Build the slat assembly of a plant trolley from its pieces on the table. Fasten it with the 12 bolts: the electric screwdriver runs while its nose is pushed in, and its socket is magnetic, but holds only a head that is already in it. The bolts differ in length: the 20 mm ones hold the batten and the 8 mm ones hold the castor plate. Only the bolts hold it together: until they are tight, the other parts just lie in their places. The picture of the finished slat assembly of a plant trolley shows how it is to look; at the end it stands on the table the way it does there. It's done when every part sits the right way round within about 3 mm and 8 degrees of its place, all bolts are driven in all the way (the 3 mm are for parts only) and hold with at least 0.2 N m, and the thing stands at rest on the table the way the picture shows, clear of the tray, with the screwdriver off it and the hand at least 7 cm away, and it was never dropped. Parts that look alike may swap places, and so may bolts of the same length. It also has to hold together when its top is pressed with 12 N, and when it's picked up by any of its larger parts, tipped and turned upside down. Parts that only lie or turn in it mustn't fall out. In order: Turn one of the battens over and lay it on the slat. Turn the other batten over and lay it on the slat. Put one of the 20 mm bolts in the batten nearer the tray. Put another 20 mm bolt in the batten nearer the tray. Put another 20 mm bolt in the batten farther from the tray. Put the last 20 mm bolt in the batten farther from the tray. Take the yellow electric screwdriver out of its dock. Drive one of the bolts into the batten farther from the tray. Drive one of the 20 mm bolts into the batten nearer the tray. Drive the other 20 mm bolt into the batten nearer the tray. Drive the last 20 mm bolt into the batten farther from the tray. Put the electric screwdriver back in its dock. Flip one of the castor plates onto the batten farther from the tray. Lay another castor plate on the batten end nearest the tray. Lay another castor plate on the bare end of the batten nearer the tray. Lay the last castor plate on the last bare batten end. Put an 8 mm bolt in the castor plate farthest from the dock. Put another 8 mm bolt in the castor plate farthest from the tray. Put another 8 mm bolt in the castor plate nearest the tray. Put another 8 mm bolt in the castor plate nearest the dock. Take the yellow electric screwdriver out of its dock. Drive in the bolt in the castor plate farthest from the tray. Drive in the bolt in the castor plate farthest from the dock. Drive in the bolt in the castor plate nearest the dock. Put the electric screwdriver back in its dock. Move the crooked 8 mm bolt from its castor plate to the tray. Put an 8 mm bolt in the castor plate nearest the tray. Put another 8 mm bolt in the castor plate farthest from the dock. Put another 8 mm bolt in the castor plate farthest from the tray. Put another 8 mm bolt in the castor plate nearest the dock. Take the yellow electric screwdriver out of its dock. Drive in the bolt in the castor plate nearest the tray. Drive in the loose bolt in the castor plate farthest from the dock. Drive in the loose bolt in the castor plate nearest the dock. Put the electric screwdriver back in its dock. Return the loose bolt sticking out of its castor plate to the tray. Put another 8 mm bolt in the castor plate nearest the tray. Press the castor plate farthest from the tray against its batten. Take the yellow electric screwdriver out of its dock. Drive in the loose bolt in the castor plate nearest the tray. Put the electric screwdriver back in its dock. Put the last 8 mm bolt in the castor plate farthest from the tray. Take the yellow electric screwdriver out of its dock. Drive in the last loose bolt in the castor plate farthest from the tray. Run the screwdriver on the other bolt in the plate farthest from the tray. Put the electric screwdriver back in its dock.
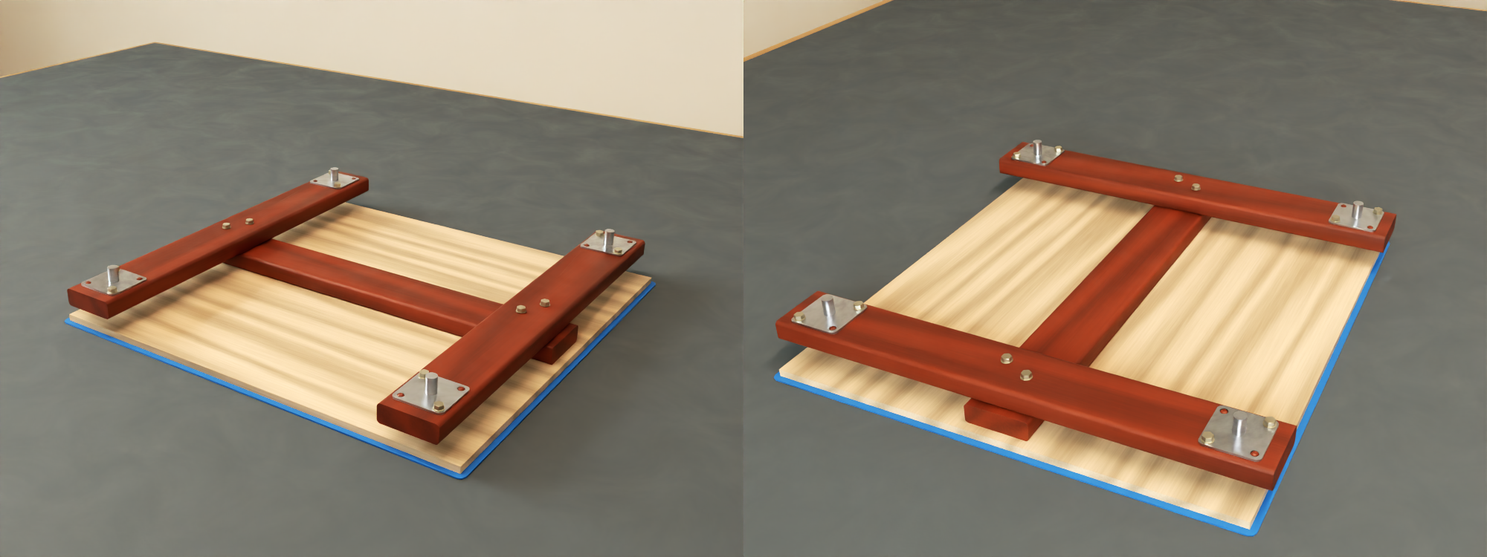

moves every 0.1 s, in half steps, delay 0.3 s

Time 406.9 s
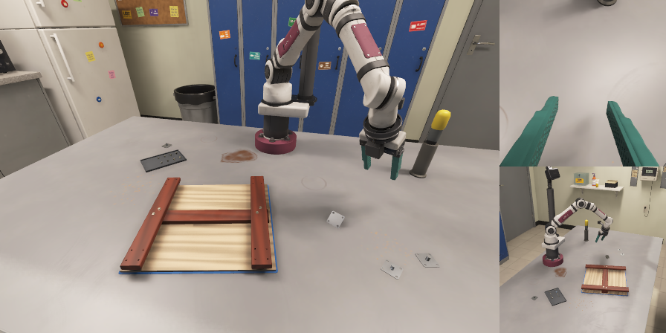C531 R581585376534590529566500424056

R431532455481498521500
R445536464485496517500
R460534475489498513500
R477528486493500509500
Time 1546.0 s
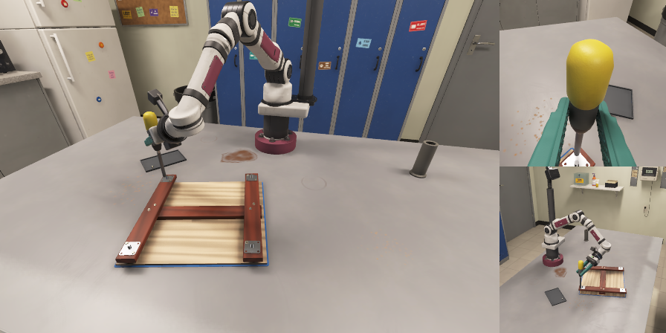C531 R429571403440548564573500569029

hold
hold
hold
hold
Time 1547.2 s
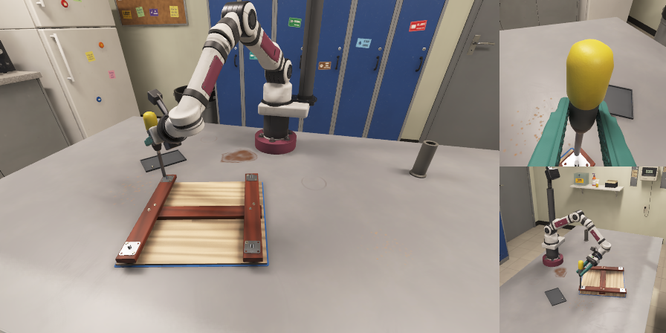C531 R429571403440548564573500569029

hold
hold
hold
hold
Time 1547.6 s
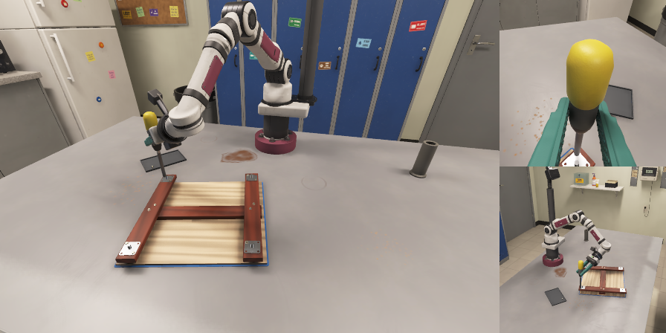C531 R429571403440548564573500569029

hold
hold
hold
hold
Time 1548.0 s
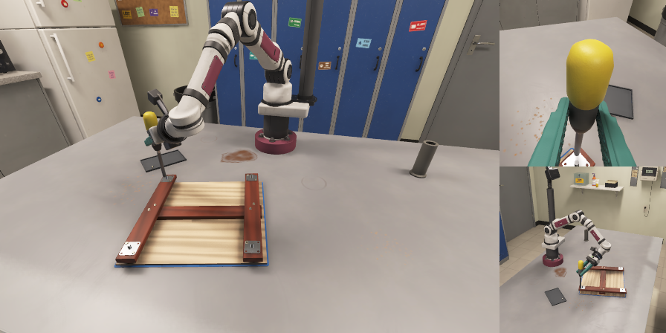C531 R429571403440548564573500569029

hold
hold
hold
hold
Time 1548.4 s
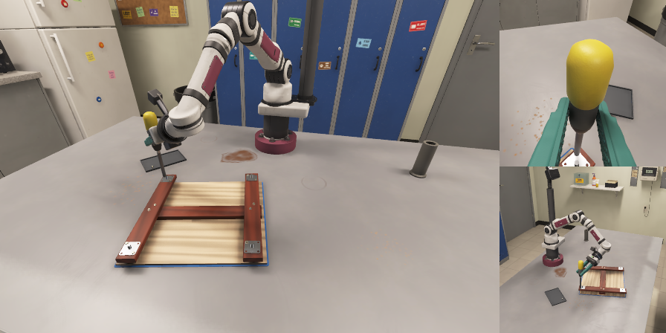C531 R429571403440548564573500569029

hold
hold
hold
hold
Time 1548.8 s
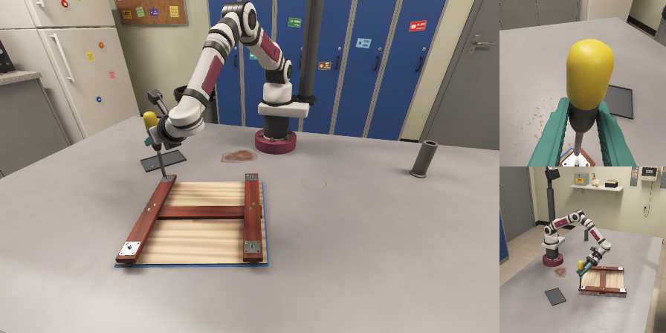C531 R429571403440548564573500569029

hold
hold
hold
hold
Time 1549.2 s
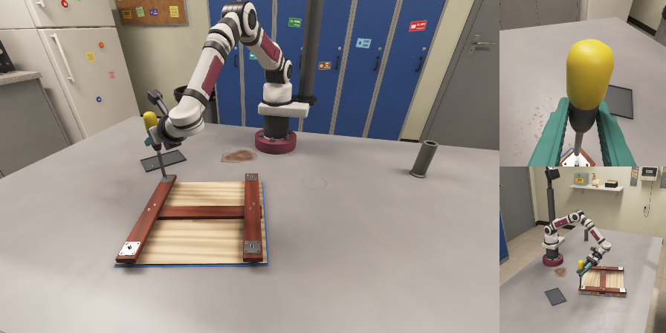C531 R429571403440548564573500569029

hold
hold
hold
hold
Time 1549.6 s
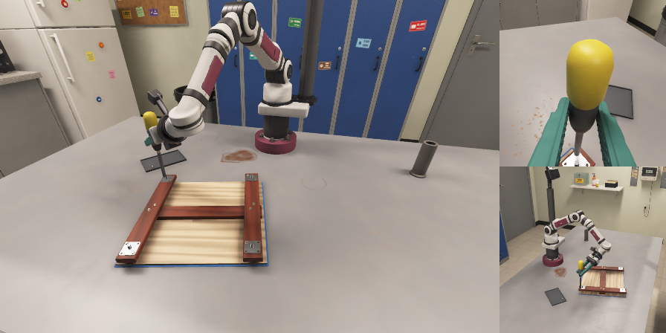C531 R429571403440548564573500569029

hold
hold
hold
hold
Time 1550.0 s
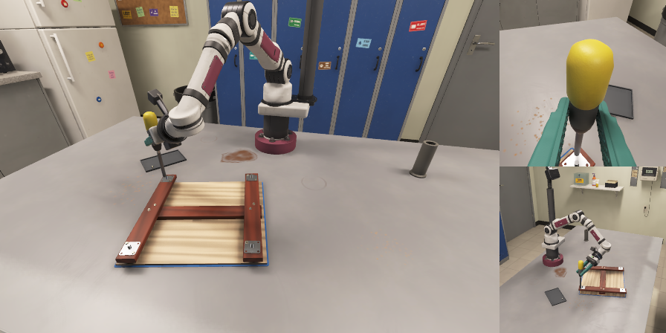C531 R429571403440548564573500569029

hold
hold
R500504500
R500502500
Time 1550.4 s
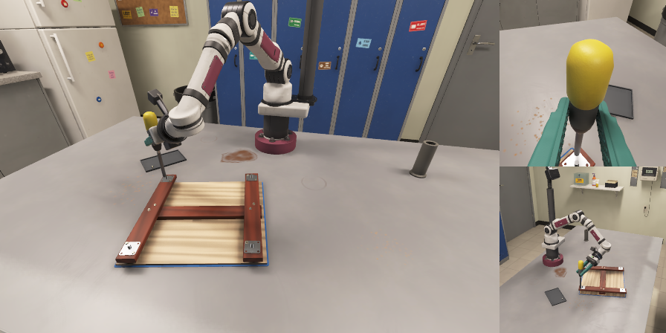C531 R429571403440548564573500569029

R502500498
R502496498
R502492500
R502486500
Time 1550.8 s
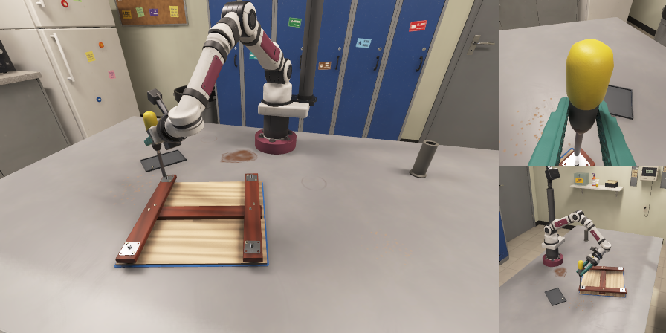C531 R429570403440548564573500569029

R510476497496502498500
R524474494492506501500
R541474489488508501500
R561476486482512499500
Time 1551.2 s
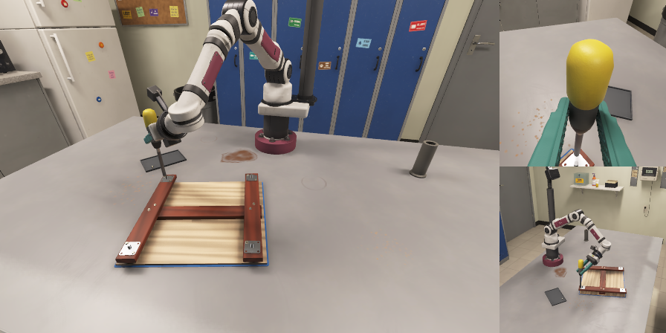C531 R430567403440549563573501568029

R581478484476516500500
R599480485472518500500
R609484484472522496500
R611486484472524494500
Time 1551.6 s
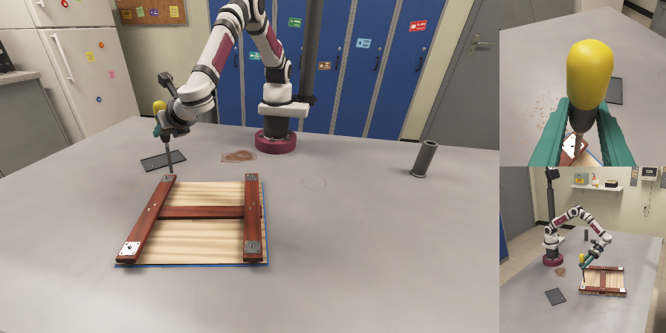C531 R442562400445557560578510562029

R611486486472524494500
R611486488474524494500
R613486488475524492500
R615486488477524490500
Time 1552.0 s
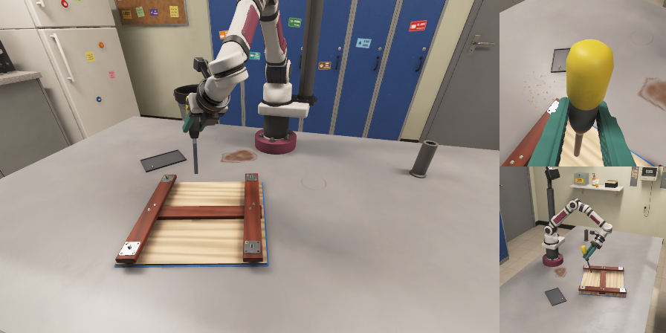C531 R466559397454571554586521546029

R618488490479524487500
R618490492481524487500
R618490494483524485500
R618488494487524485500
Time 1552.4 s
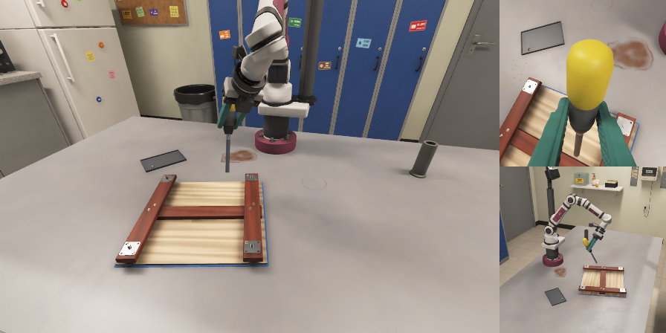C531 R490556394467582547594522527029

R620484494489524485500
R620484498491524483500
R620486502493522482500
R621488504497522482500
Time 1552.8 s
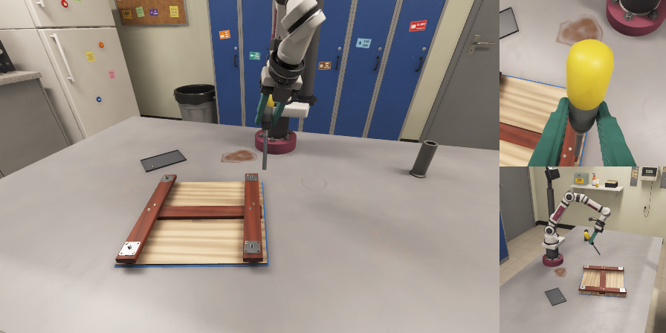C531 R515554392482589542598515508029

R623488504499522482500
R623486504503524482500
R621486508505522482500
R619486514507522481500
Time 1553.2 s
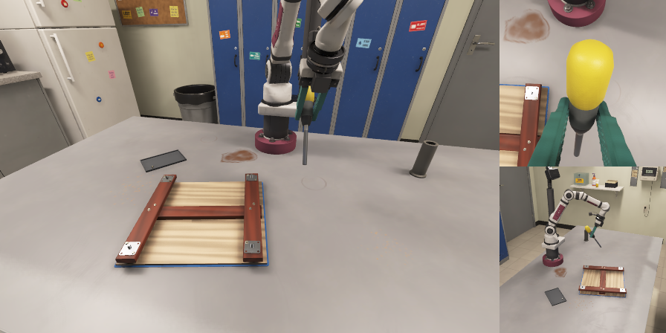C531 R537551393497591540600506494029

R618486518511522483500
R616486518513522483500
R616486520515520483500
R616486522517520485500
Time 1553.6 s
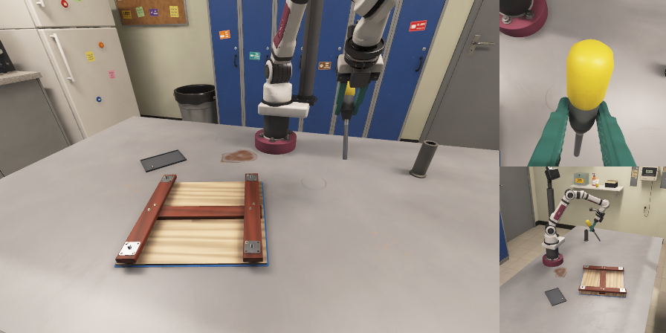C531 R566548395516589544597494477029

R616486524521520487500
R616484526523520486500
R614482528525520486500
R612482530525518488500
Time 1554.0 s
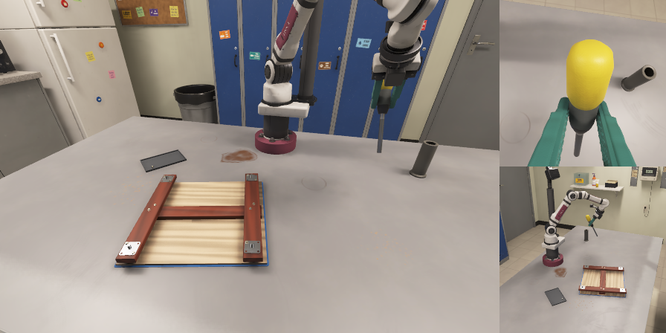C531 R588546399528582550593490464029

R610484531527516490500
R610486533530516492500
R603492533530514492500
R590502530526512492500
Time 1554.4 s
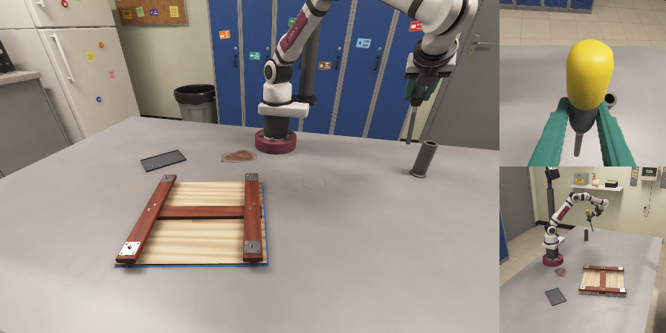C531 R615543406542568560586492450029

R572516523522510495500
R553534518518508495500
R535550512512506497500
R516564505
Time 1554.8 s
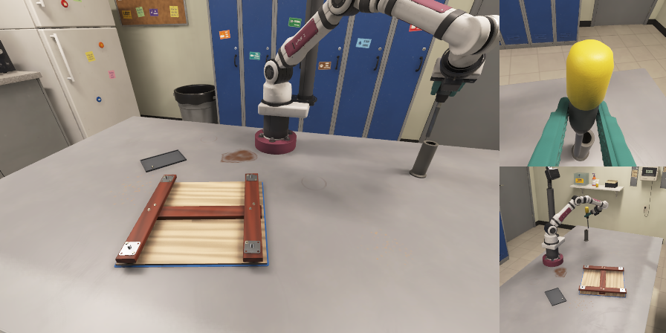C531 R632543412548555568582498443029

R506574502
R500580500
R498576500
R498568500
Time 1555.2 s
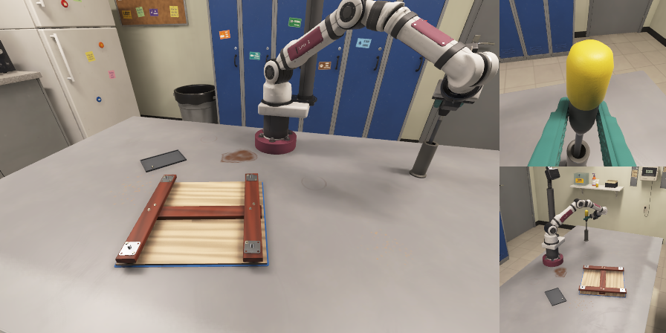C531 R638554414551550570580501440029

R500556500
R502546500
R500532500
R500520500
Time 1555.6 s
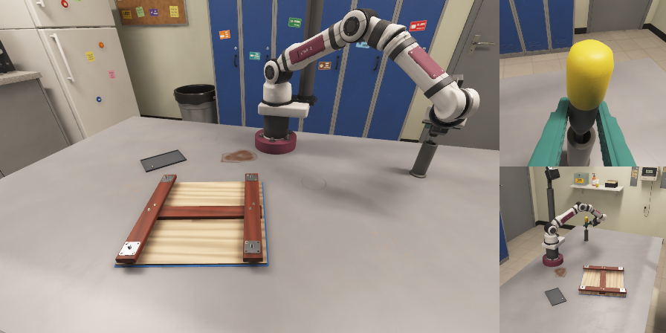C531 R638570414551550570580501440029

R500510500
R498506502
R498504502
hold
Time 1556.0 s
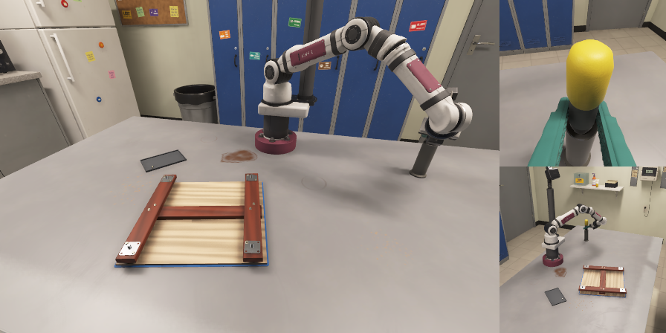C531 R639576414552550570580501440029

hold
hold
hold
R496504502502500500521
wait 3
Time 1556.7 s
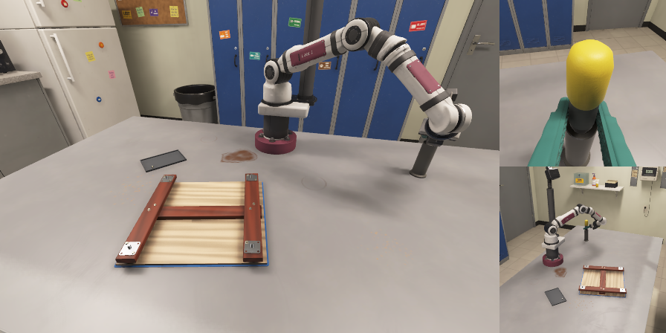C531 R639576414552550570580500440029

R500500500
hold
hold
R498498494
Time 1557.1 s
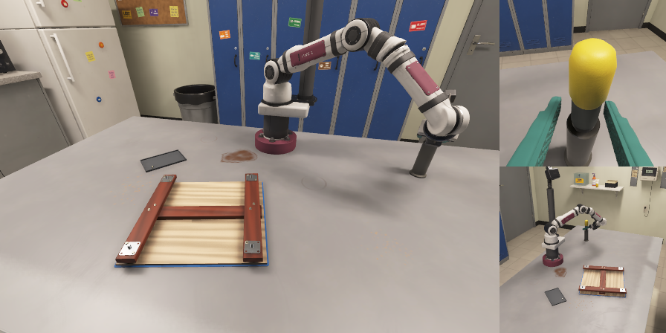C531 R638577415552549570580501440050

R491498489
R482494477
R476490466
R471488458
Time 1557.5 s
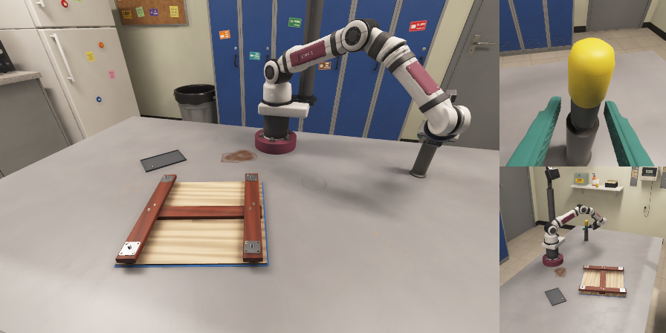C531 R638577414552549570580501440050

R469488456
R475490464
R484494477
R493498488
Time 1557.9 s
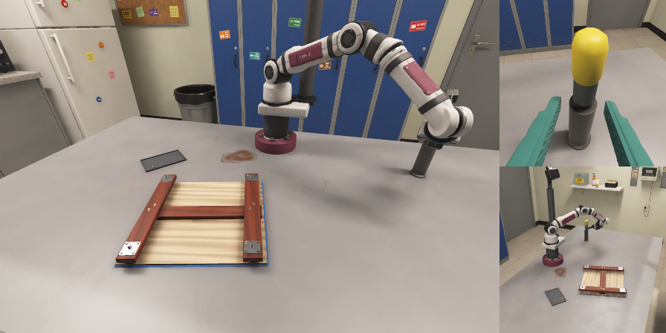C531 R632574405552549570580501440050

R498500494
hold
hold
hold
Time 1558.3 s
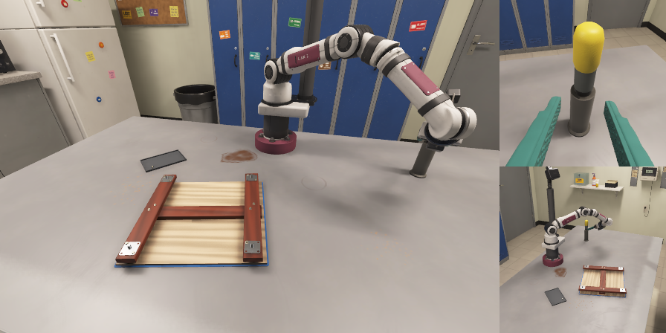C531 R630574402552549570580501440050

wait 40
R500500500500500500491
R492500497498498500500
R481500491496498502483
R463504483492496503500
R446506476490494501491
R430508473488492501500
R416508470486490503492
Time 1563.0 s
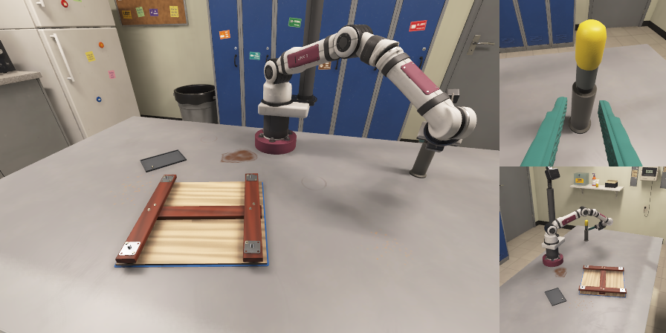C531 R627574400551551569581500441033

R403510467484488505500
R395510465482488505500
R390510467482488505500
R386510472482486505500
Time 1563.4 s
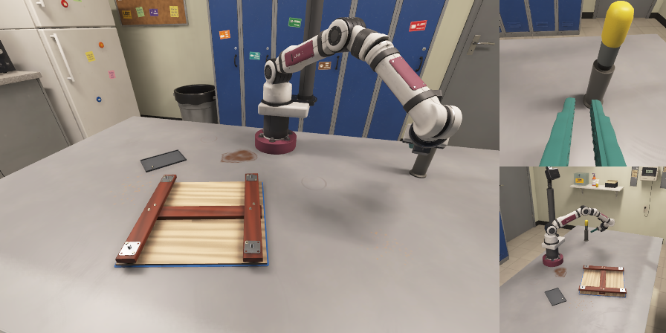C531 R611575394547558567584495446016

R386510474482486505500
R386512474484488505503
R388510476484488505500
R390506479482488505500
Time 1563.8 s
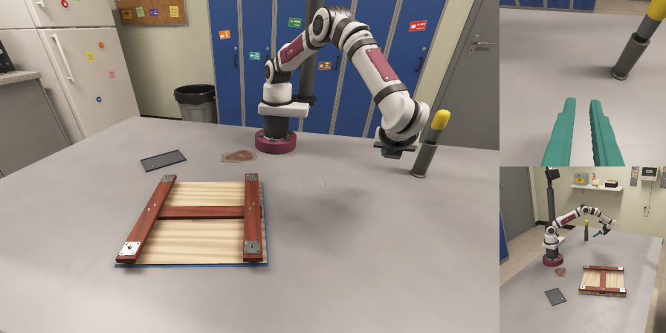C531 R587577388540567562588491453016

R391508485482486505496
R387512494484486507500
R387516496484488507500
R389518496484488505500
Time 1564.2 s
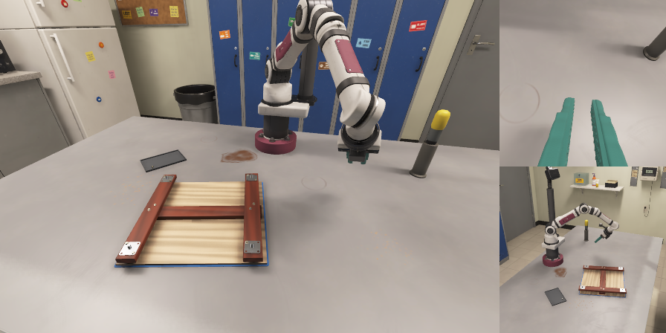C531 R564579383534575556591487461019

R386516498484488505500
R382510500484488505500
R384506506484488505500
R390506510484488505500
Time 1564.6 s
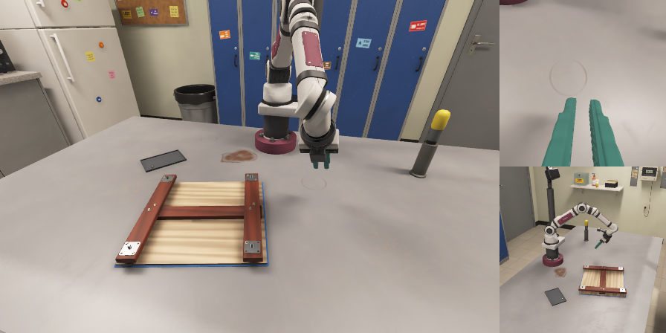C531 R540582382528582550594486470015

R389508514484488507500
R387510516484488507500
R385510518484488505500
R387508518484488505500
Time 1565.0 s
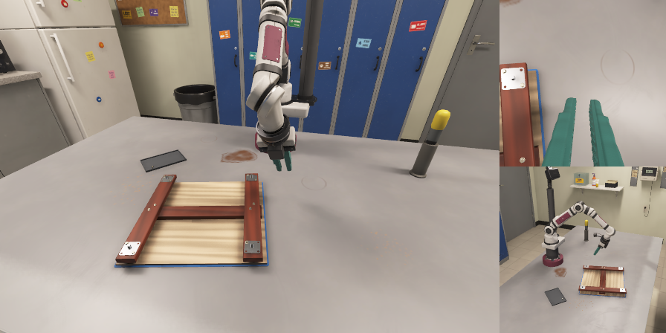C531 R519583383523588542596485478015

R387508522484488505500
R388508526484488505500
R390512532484490505500
R394516533482490507500
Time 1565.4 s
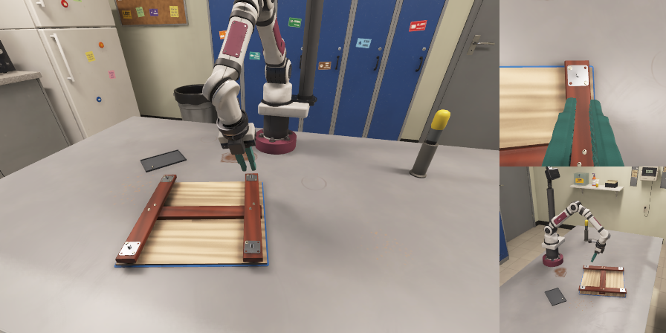C531 R492585388518593532598485489015

R396518533482488507500
R398516537484488505500
R399512543484488505500
R399510547484488507500
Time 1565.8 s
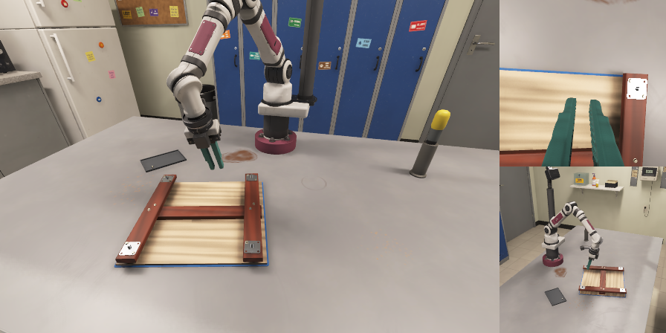C531 R469588395513597521599487498015

R399512551482488507500
R399516553482488505500
R402518557484490505500
R404516559484490505500
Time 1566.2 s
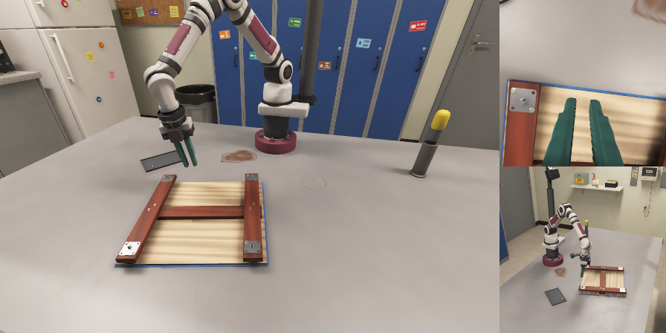C531 R448591404510599510599489508015

R408514560484488507500
R410514562484488507500
R422520559484490507500
R435526553486492505500
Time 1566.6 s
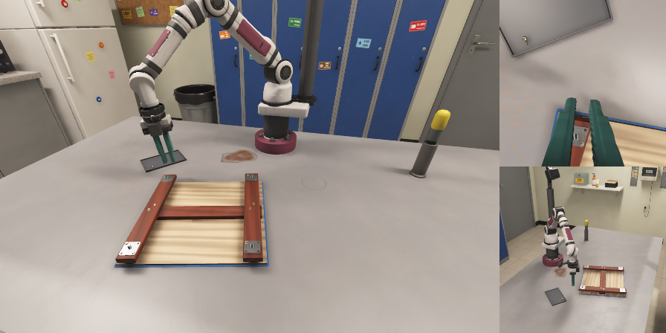C531 R428594416508600498598493517015

R453526541490494505500
R466524528494496504500
R481518513
R492510505
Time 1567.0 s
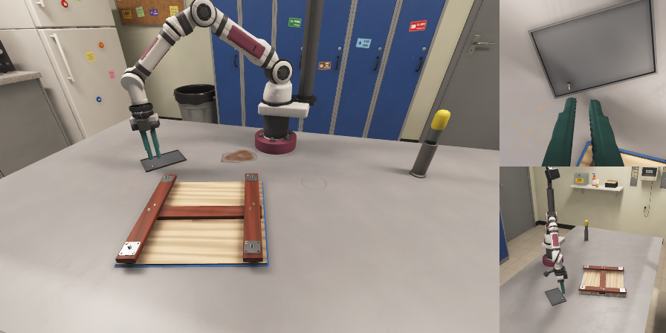C531 R413599428506599488597498524015

R498506502500500502500
hold
R500502500
hold
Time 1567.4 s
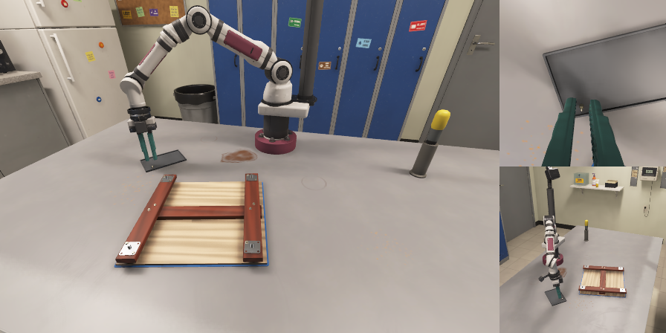C531 R410602431504599486597499525015

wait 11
R500502498500498500495
R502504496500494500500
R502506494500490500500
R501510492500488500506
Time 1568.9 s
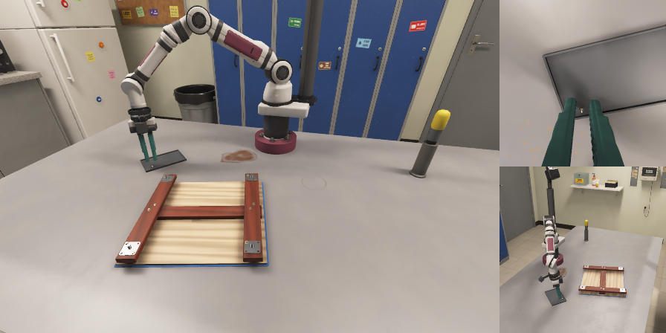C531 R410602431504599486597500526015

R501512492500488500500
R501512492500488500500
R502512494498490500500
R502510498
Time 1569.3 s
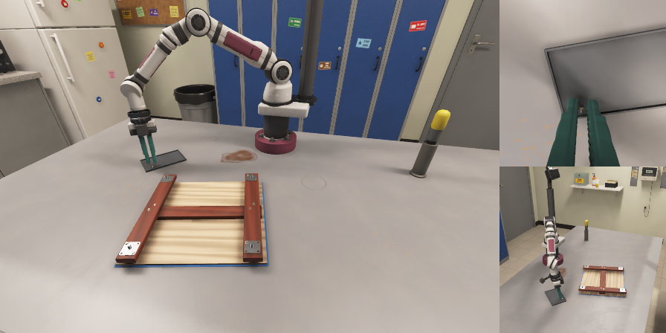C531 R410604429505599487595500532010

R500506500
R500506500
hold
R500504500
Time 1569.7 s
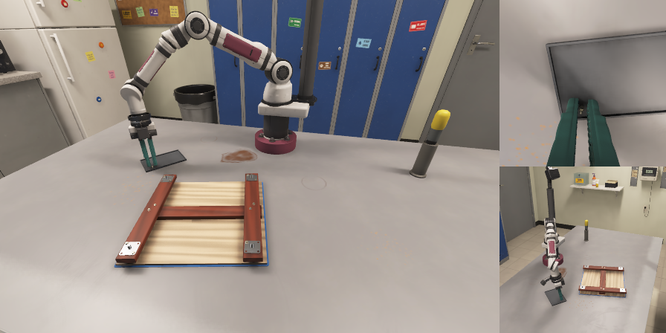C531 R410606429506599486593500538010

R500502500
hold
R502502500500500500490
hold
R500502500
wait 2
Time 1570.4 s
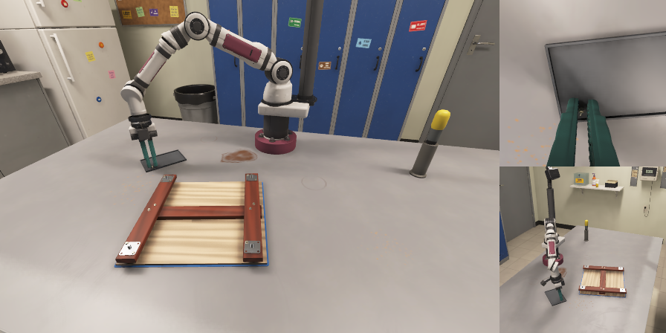C531 R411607429505599486593500537010

hold
hold
hold
hold
hold
